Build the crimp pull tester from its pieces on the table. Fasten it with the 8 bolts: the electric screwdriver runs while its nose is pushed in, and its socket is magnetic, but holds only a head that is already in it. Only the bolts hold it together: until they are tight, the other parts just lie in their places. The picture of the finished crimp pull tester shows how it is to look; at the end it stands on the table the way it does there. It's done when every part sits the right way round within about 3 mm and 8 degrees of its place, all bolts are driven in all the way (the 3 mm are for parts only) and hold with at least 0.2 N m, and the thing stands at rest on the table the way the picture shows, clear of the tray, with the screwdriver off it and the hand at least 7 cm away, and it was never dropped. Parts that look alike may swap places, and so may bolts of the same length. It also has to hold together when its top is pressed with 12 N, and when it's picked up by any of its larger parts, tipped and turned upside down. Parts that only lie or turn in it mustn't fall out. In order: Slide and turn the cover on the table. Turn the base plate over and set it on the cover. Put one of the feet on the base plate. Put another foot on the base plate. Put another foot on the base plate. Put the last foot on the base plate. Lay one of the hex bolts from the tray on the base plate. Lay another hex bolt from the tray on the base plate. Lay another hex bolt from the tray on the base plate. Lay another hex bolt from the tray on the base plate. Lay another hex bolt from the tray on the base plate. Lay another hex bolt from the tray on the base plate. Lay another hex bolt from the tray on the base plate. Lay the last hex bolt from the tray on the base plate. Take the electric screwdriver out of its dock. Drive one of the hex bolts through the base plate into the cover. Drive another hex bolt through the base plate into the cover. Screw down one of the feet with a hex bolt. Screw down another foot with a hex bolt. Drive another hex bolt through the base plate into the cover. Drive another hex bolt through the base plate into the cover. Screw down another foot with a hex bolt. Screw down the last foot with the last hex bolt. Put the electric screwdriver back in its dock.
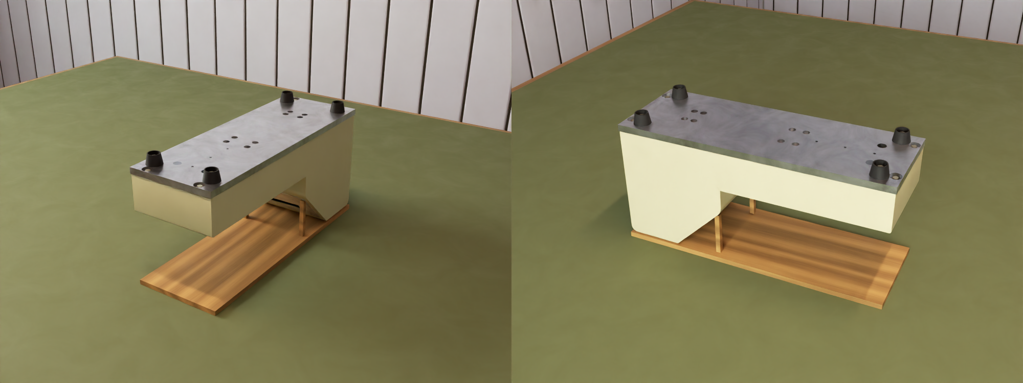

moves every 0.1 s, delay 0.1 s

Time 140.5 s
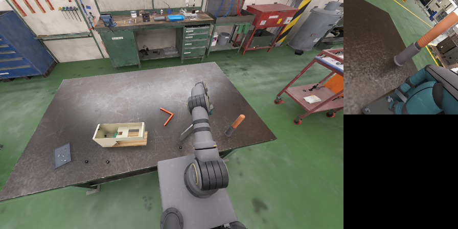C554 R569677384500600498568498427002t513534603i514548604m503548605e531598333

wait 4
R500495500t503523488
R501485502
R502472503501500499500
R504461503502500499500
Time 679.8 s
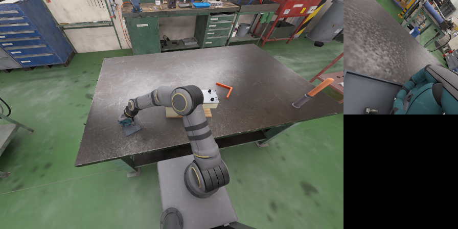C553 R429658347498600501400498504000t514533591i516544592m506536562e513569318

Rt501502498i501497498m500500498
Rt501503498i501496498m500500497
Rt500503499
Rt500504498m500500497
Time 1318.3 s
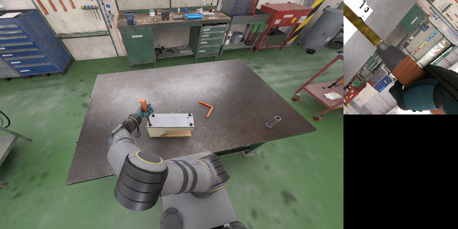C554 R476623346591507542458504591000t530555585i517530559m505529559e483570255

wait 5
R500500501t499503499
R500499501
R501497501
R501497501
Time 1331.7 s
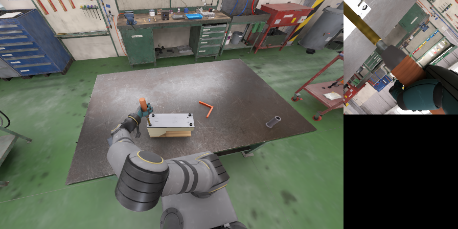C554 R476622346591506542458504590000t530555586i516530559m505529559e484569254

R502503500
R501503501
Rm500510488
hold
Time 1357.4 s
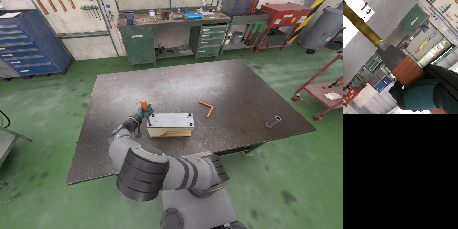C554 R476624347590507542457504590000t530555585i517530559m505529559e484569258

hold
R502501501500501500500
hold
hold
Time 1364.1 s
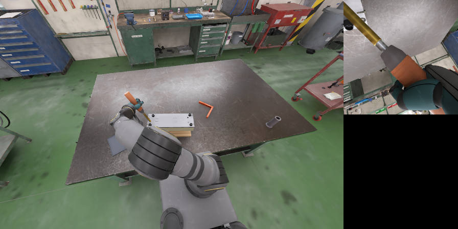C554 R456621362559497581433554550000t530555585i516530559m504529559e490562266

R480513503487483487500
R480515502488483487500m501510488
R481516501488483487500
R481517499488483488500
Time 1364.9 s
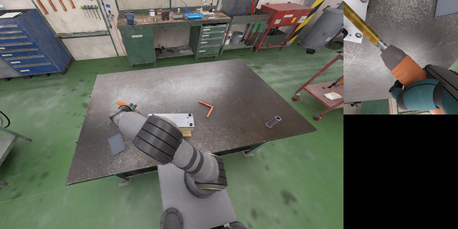C554 R441632363523511597444583504000t530555585i516530559m505529559e492562274

R486519492487483487500
R487519490488483487500
R488519488488483487500
R490519487488484488500i502508487
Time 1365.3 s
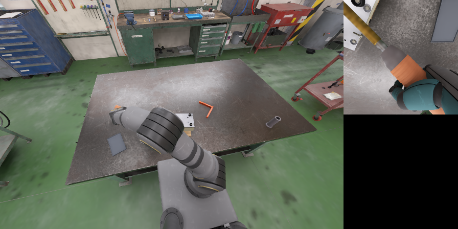C554 R435639360507522597458589483000t530555585i516530559m505529559e493563280

R493515489490486490500
R495511492492490493500
Rm499510488
hold
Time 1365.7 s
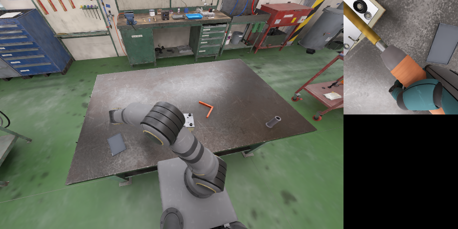C554 R432645356496531595472591469000t530555585i517530559m505529559e494563284

hold
hold
Rm500510488
R501499500499500499500
hold
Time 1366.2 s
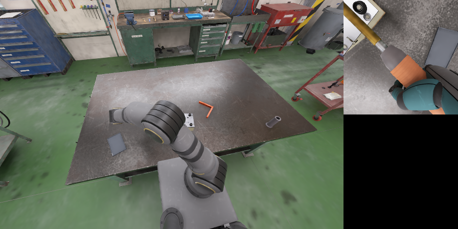C554 R432645356495533594473590467000t530555585i517530559m504529559e494564284

hold
hold
hold
hold
Rm501510488
Rt498503499
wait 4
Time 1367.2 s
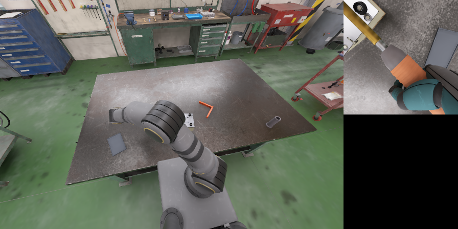C554 R432645356495533594473591467000t530555586i517530559m505529559e494564284

hold
Rt498504498
Rm499510487
hold
hold
Rt498504497m500510488
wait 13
Rt499503498i501508486
hold
R498501503
R492504508
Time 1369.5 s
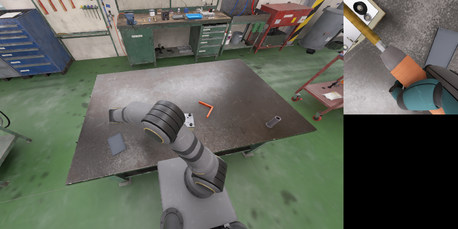C554 R432645356495533594473591467000t530555585i516530559m504529558e494564284

R485508514
R479510520500500499500
R480512520
R486513515t498503499m501510489
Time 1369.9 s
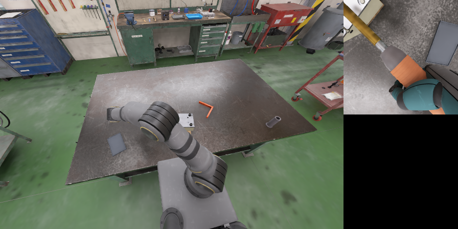C554 R427648361496533594474591467000t530555585i516530559m504529558e490568287

R492511508
R497507503i502508487
hold
hold
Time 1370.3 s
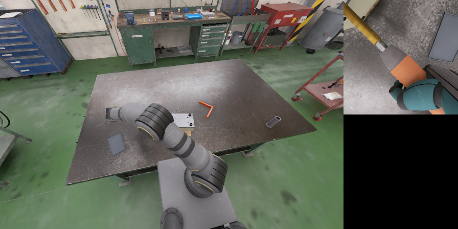C554 R424652364496533594474591467000t530555586i516530559m505529559e487573290

hold
Rm500510488
hold
Rt499503498
R501500500
R501501501499500500500
R501502501
R501502501m499510488
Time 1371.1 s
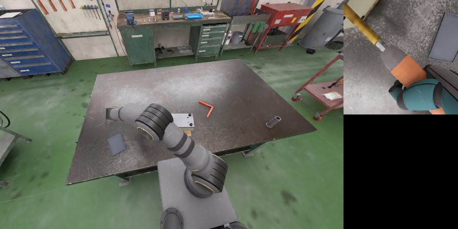C554 R423652364495533594474591467000t530555586i517530559m505529559e486574290

R502502500
R502503500
R502503500
R501503499
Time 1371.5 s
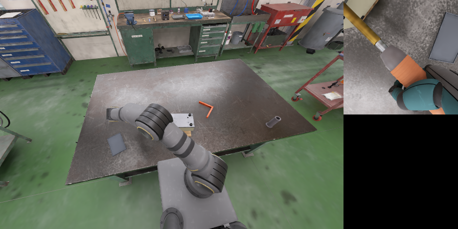C554 R424653364496533594474591467000t530555586i517530559m504529559e486574291

R501498500
hold
R501497500
Rm501510488
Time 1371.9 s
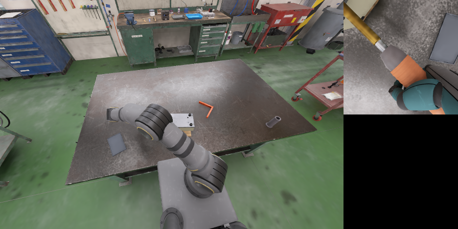C554 R424653364496533594474591467000t530555586i517530559m504529559e486574291

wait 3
Rt498504497
hold
hold
R499495500m500510488
R497491500
R493491501
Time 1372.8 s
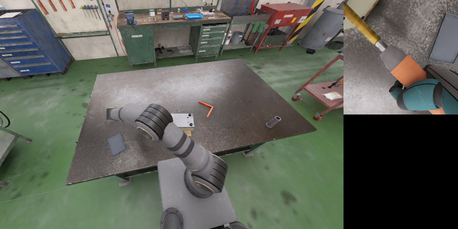C554 R423653364496533594474591467000t530555585i517530559m505529559e486574291

R490494503
R491499507t499503499i501508487
R495503511
R499503510
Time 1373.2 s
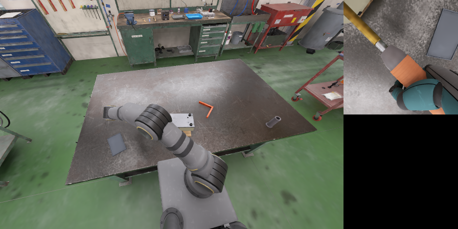C554 R420652365496533594474591467000t530555585i516530559m505529559e485576292

hold
R501500502
hold
hold
hold
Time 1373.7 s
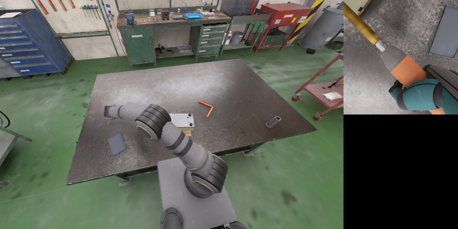C554 R420653367495533594474591467000t530555586i516530559m505529559e485577293

Rm499510488
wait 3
Rt498504498i502508487
hold
Rm501510488
R501499501
R502500502
hold
R503500502
R504499501
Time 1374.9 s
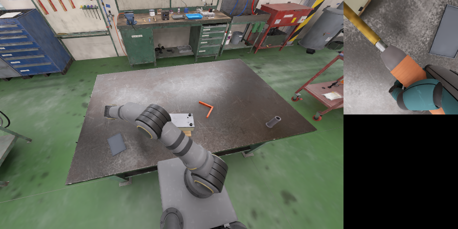C554 R420653367495533594474591467000t530555586i517530559m505529559e485578293

R504499501
R503500500t498504497
hold
R501501500
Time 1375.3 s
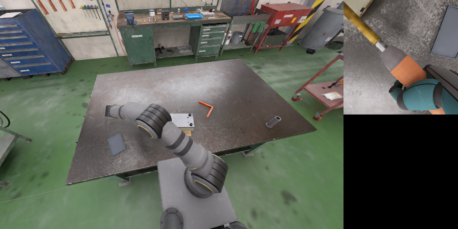C554 R421653368496533594474591467000t530555586i517530559m505529559e485577293

R501501500
R501501500
R502501499
hold
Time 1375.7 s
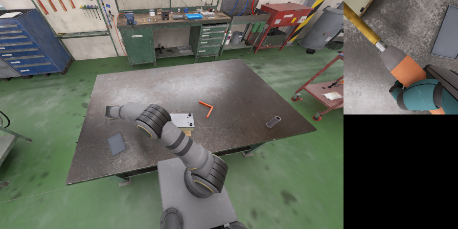C554 R421654368495533594474591467000t530555585i517530559m505529559e485578293

R502500500t499503498
hold
R502499501
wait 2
Rm499510487
hold
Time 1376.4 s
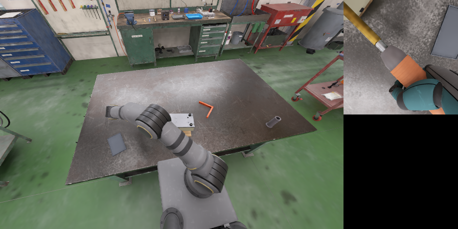C554 R421654367496533594474591467000t530555585i517530559m504529558e485578294

hold
R501498500t498503499
R499497500m500510488
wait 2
R500498500
Rm501510488
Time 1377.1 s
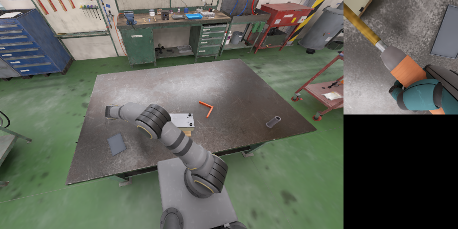C554 R421653368496533594474591467000t530555586i517530559m504529558e485578294

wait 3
R500498499
R500497498t499503498
R501497499
R503498499
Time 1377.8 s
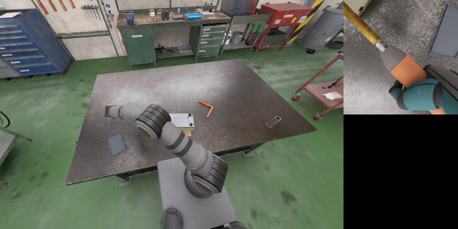C554 R420653367495533594474591467000t530555586i517530559m505529558e485578293

R504500500m500510488
hold
R503500500
R502500500
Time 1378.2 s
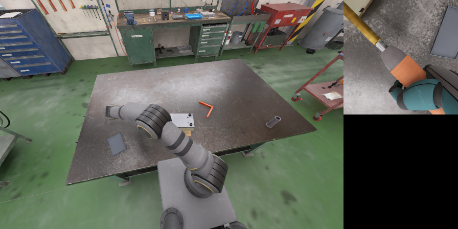C554 R421653367495533594474591467000t530555586i517530559m505529558e485577293

R502500500
R501501500
R501501500
R501501500
R502500500
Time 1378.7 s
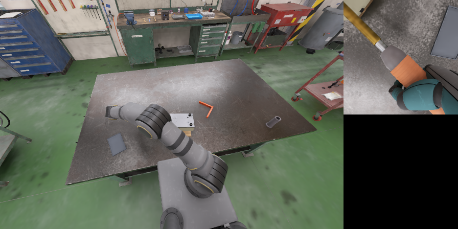C554 R421654367496533594474591467000t530555586i517530559m505529558e485577293

hold
hold
hold
hold
hold
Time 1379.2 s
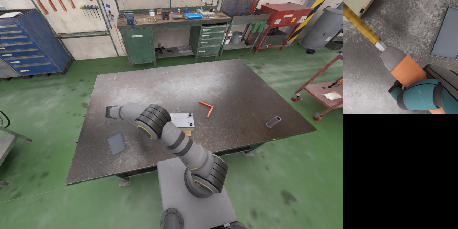C554 R421654367496533594474591467000t530555586i517530559m505529558e485577293

hold
Rm499510489
R500504500500500496500
R499510500500500491500
R499516500500499487500
R500518500500499486500m500510488
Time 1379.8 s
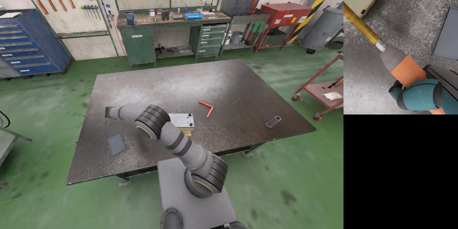C554 R421655367497533594478592467000t530555586i517530559m504529559e484579294

R501518500500500485500
R502517500500500486500m501510488
R503513501500500489500
Rt498504498
